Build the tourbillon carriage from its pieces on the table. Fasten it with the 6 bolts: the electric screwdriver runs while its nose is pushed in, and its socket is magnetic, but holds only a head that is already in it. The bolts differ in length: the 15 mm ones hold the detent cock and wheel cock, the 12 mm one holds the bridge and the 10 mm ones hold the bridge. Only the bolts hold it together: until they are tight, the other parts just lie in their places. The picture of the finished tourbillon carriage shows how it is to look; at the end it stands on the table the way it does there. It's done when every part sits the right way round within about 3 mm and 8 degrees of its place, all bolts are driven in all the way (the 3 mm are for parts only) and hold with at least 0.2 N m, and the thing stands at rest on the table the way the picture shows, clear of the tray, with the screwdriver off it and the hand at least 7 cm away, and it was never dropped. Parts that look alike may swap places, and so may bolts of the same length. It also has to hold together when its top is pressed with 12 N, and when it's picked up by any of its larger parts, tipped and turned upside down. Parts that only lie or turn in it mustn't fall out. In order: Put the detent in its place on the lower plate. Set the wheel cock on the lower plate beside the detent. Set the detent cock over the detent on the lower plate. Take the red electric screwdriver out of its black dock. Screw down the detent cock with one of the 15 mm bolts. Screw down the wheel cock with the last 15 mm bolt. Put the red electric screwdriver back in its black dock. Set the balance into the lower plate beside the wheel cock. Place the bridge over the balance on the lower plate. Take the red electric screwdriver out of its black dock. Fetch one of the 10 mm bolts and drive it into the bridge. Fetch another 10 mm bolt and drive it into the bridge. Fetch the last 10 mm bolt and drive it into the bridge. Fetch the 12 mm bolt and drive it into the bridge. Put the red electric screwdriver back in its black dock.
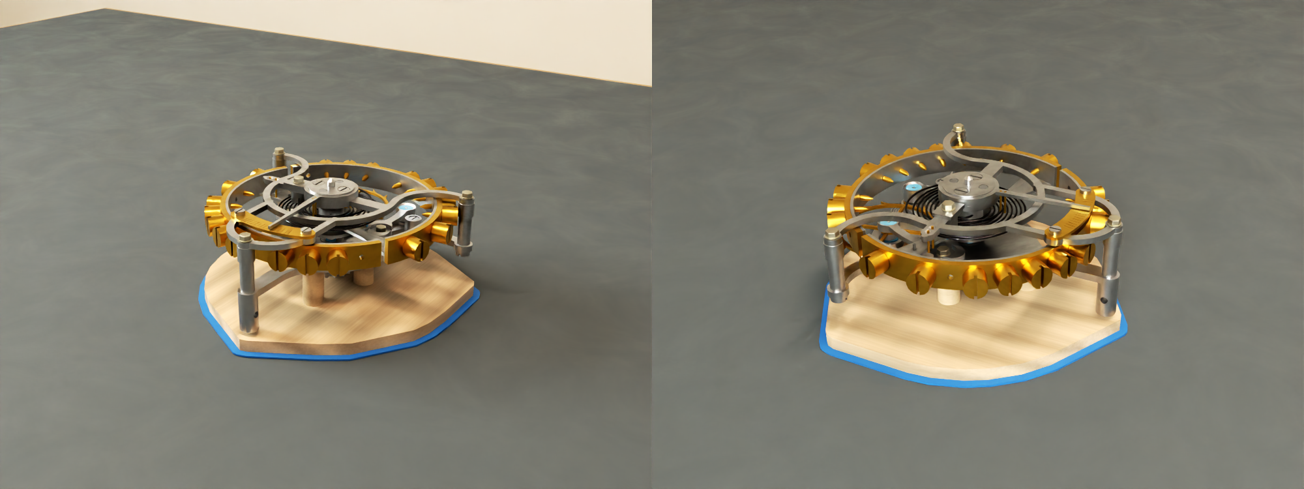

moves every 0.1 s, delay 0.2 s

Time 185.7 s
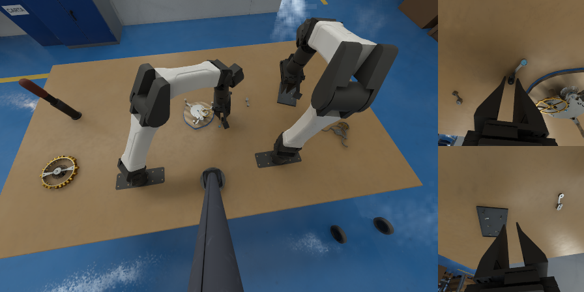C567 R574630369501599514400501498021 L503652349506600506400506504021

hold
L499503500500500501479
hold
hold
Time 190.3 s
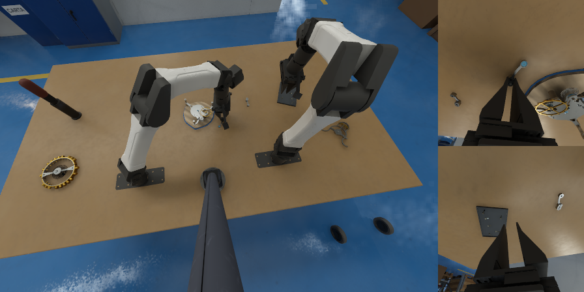C567 R574630369501599514400501498021 L502651349505600505400505504011

L491447509501487497500
L487441512501482495500
L482442514501477494500
L477448514500473494500
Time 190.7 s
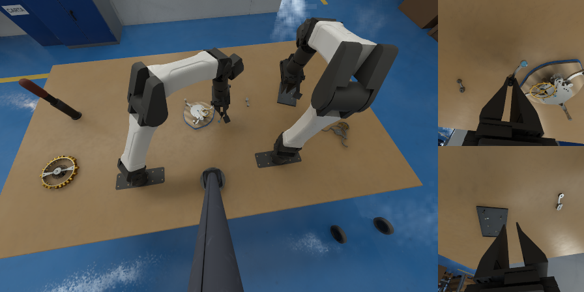C567 R574630369501599514400501498021 L500638351506600506400507494011

L473460515498470495500
L470476516496467497500
L469494517494466499500
L469513516492467501500
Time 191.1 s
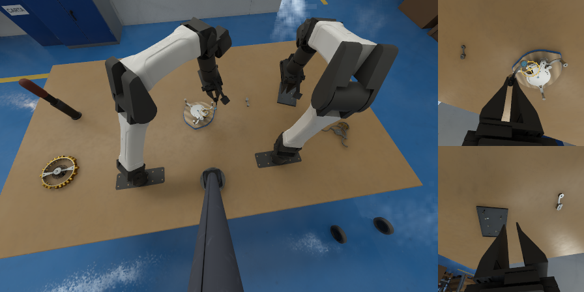C567 R574630369501599514400501498021 L492622356510599508408512463011

L471528513490471503500
L475538509489476504500
L482538506491483504500
L489536503494489503500
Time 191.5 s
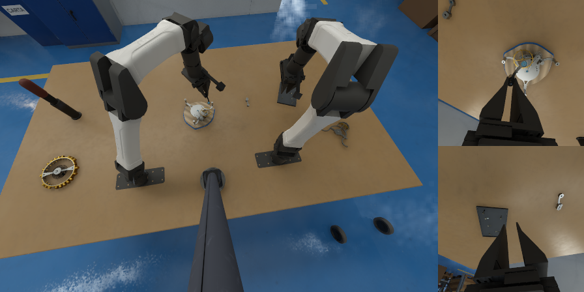C567 R574630369501599514400501498021 L482628362506600501428504430011

L494530501496494501500
L497524500
L498517500
hold
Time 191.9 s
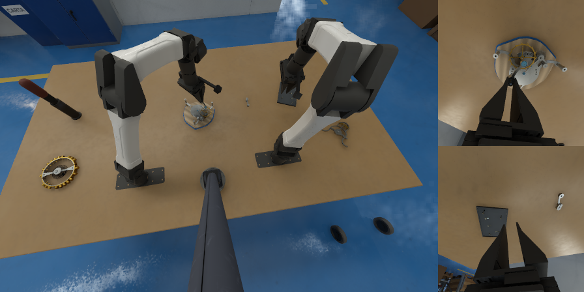C567 R574630369501599514400501498021 L478639363503600495437498422011

L500505499499499500500
hold
hold
hold
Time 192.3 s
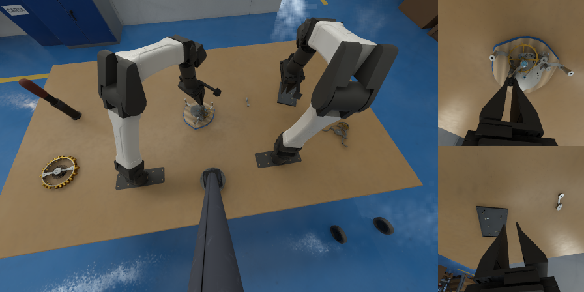C567 R574630369501599514400501498021 L478641363503600494438497422011

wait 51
L501503500
L501504500499499500500
L500506500498499500500
L500507500
L501507500
L501506500
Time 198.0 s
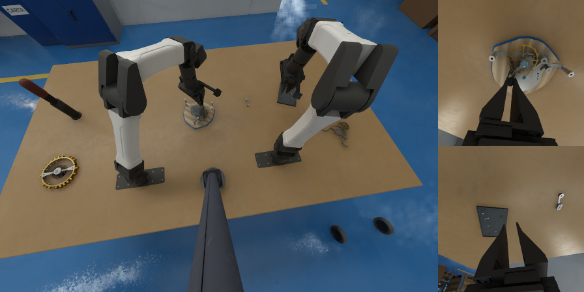C567 R574630369501599514400501498021 L478642363502600493438496422011

L501506500
L500506499
L501505499
L499506500
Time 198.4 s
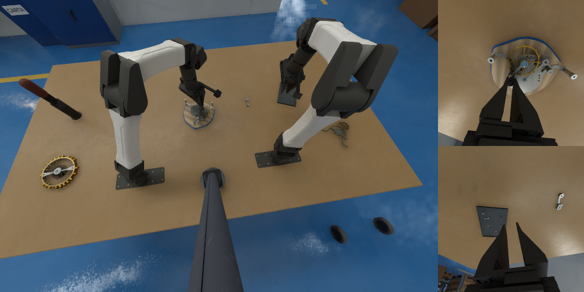C567 R574630369501599514400501498021 L478644363502600493438496422011

L498507500498499501500
L499507500
hold
L499507499499500501500
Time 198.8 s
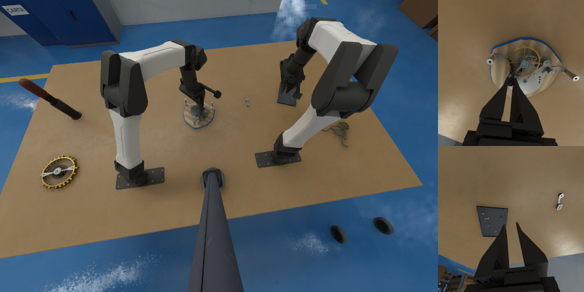C567 R574630369501599514400501498021 L478645363502600493438496422011

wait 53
L499506500
L500502500500500501500
L500499501500500500515
L500499501500500500510
hold
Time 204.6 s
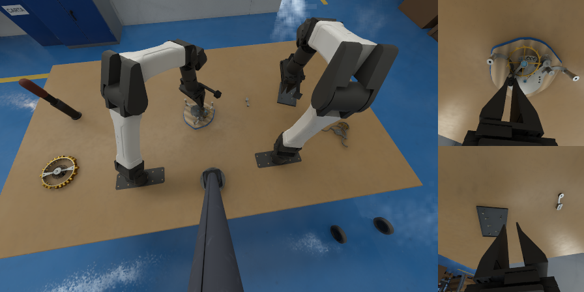C567 R574630369501599514400501498021 L478645362502600493438496422011

hold
hold
L500497501
L500493501
L501488500
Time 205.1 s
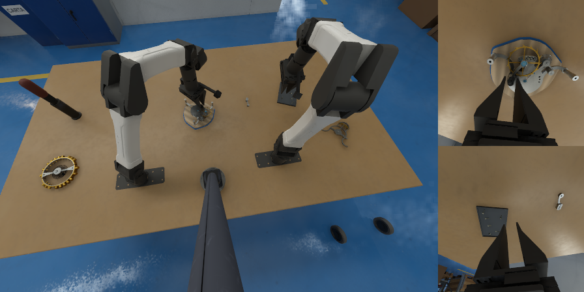C567 R574630369501599514400501498021 L478644363502600493438496422021

L500485500
L499482501
L500482500
L500485500
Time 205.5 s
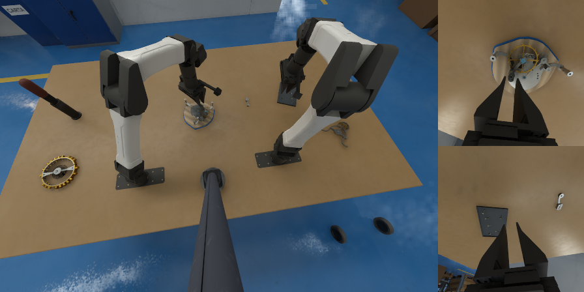C567 R574630369501599514400501498021 L478640363502600493438496422021

L500489499
hold
hold
hold
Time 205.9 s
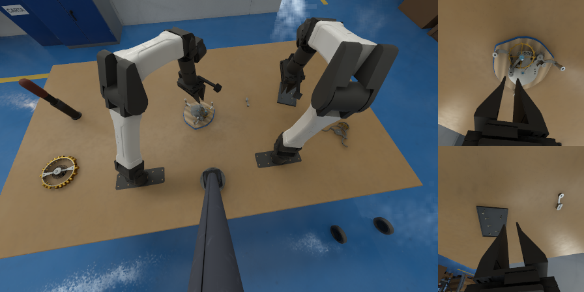C567 R574630369501599514400501498021 L478636362502600492438495422021

L500497501
hold
hold
hold
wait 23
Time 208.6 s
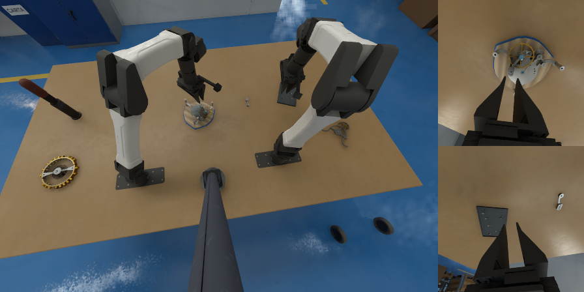C567 R574630369501599514400501498021 L478636363502600493438496422021

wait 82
R499499499500499501503
R495500500500497500500 L498497500501501500500
R490502502499495500500 L494494500501503499500
R480506504497489500500 L486491499502507498500
R469510506494483499500 L474488498503512498500
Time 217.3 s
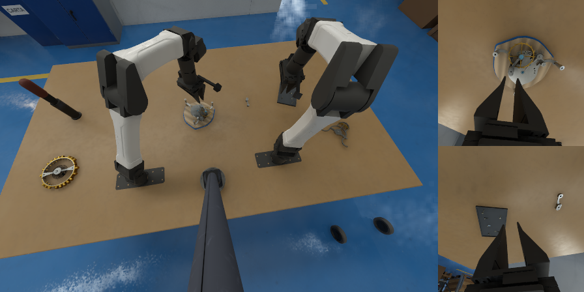C567 R573630370500599514400501495024 L478635363502600493437496422021

R458515507492477498500 L461485495504518497500
R449519507491473498500 L451484493506523496500
R445521505491471497500 L444486489507527496500
R446521501492471496500 L441489487508529497500
